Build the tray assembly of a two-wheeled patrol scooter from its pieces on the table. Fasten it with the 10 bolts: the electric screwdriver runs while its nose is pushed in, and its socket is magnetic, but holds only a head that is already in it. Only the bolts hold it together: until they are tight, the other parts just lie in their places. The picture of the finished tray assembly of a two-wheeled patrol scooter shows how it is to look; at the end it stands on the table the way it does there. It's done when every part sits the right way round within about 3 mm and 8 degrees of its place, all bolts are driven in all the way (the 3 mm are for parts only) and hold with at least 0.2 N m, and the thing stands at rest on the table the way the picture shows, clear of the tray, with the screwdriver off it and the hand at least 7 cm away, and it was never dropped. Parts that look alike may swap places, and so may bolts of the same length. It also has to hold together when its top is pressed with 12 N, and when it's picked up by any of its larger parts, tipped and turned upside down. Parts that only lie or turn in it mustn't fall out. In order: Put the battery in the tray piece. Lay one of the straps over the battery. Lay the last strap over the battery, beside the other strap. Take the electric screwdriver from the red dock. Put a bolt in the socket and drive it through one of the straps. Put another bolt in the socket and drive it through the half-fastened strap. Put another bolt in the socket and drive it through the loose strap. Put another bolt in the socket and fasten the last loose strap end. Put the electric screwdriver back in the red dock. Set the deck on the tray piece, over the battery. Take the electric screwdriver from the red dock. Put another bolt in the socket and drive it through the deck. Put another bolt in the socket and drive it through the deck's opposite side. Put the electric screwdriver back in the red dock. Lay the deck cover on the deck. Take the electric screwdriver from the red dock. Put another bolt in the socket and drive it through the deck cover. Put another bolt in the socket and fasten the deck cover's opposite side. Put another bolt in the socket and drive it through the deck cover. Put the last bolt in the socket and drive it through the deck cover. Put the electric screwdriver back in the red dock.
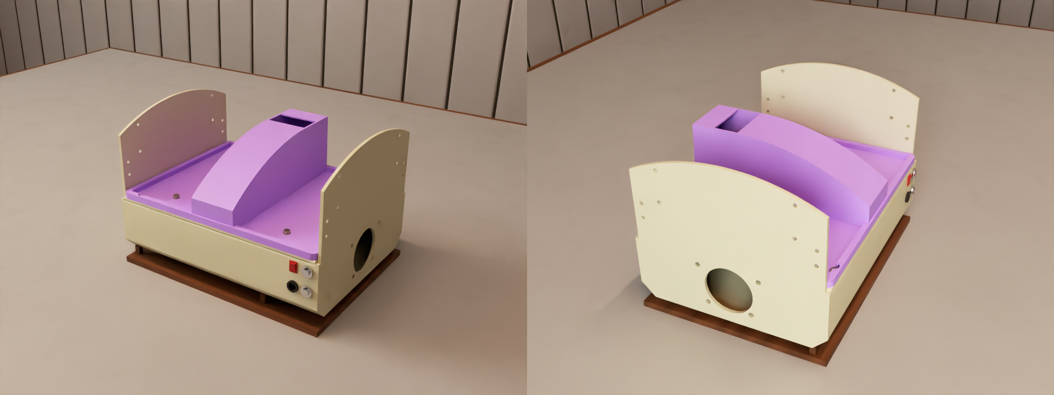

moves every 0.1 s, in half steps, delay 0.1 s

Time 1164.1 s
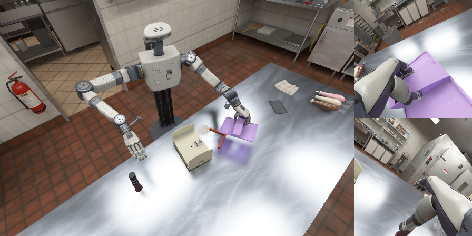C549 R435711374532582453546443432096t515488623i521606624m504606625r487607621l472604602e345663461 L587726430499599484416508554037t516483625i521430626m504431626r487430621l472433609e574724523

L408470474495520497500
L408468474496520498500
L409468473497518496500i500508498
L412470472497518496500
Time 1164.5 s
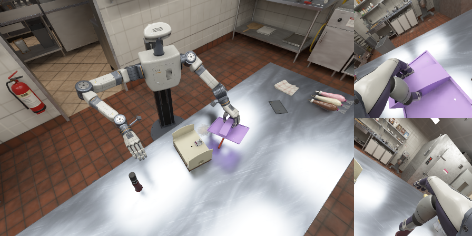C549 R435711374532582453546443432096t515488623i521606624m504606625r487607621l472604602e345663461 L568719425498598481425512565037t515483625i521430626m504431626r487430621l473432609e569724516

L413470474498520495500l499500500
L414468477498520495500t500482496
L412468476500520496500t500481496e474480452
L410468471501520494500i500509498l500501500
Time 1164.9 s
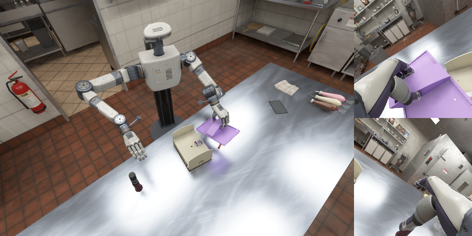C549 R435711374532582453546443432096t515488623i521606624m504606625r487607621l472604602e345663461 L548713419500598479435515575037t515483625i521430625m504431626r487430621l472432609e563723506

L409466468502518492500t500480496
L407466467502518492500t500479496i500510498m500507498
L408470470502518492500
L411474474501518489500t500480496l501501500e466462455
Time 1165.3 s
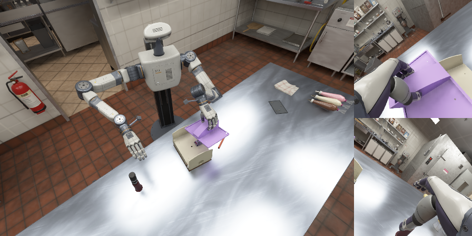C549 R435711374532582453546443432096t515488623i521606624m504606625r487607621l472604602e345663461 L529706412503598481448518583037t515482624i521430625m504431626r487430621l472432609e555717494

L418482477501516489500e484450464
L427490481502512492500e493446468
L445502485503508495500t500481496i499509498l500501500e497458479
L461512488502506496500e501472487
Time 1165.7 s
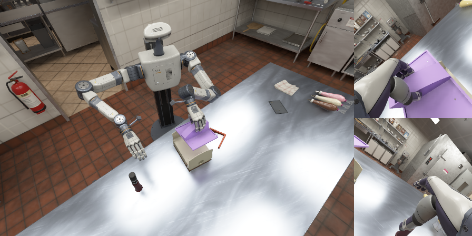C549 R435711374532582453546443432096t515488623i521606624m504606625r487607621l472604602e345663461 L512703408508598481458520588037t515482624i521430626m504431626r487430621l473432609e550707486

L477518493e506484496
L487520499500502500500
L496516500e511496505
L500514500
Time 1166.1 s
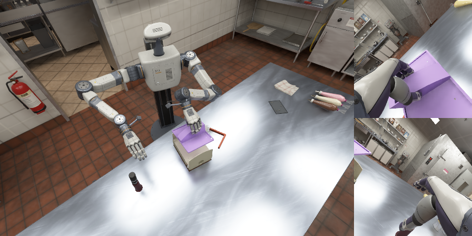C549 R435711374532582453546443432096t515488623i521606624m504606625r487607621l472604602e345663461 L507707406509598482460520590037t515482624i521430626m504431626r487430621l472432610e550703484

Le510494502
hold
hold
hold
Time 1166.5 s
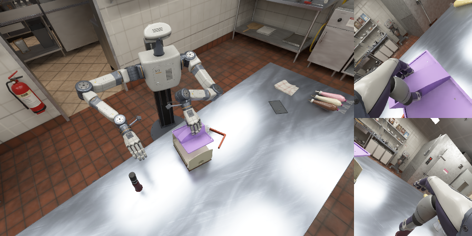C549 R435711374532582453546443432096t515488623i521606624m504606625r487607621l472604602e345663461 L507708406509598482460520590037t515482624i521430626m504431626r487430621l472432610e552702485

hold
hold
hold
Lt501481496
hold
hold
Lt500481496l500501500
Lm501507498
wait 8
Lt499481496
hold
hold
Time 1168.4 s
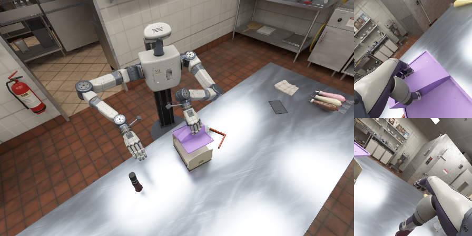C549 R435711374532582453546443432096t515488623i521606624m504606625r487607621l472604602e345663461 L507708406509598482460520590037t516482624i521430626m504431626r487430621l472433610e552702485

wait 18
L500502500
L498504499500502500500
L499512497
L499522497
L500534500
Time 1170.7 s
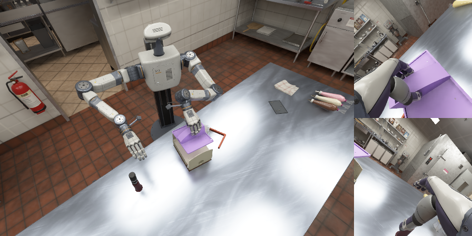C549 R435711374532582453546443432096t515488623i521606624m504606625r487607621l472604602e345663461 L507709406509598482461520590037t516482624i521430626m504431626r487430621l472432610e552703485

L501542503500502500500
L502544501l501502500
L502546501i500509498
L500546500
